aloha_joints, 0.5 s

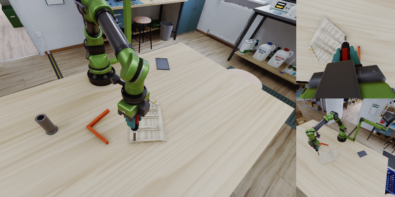R joints 13 32 8 76 -29 86 -49, 486 -64 177, 0 0 -100, 34 -94 0, 28. Camera 703 -203 584, -50 44 -74, 59 80 8
[0.229, 0.558, 0.146, 1.333, -0.514, 1.494, -0.860, 0.30]

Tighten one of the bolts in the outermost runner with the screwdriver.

[0.228, 0.560, 0.145, 1.339, -0.515, 1.485, -0.855, 0.00]
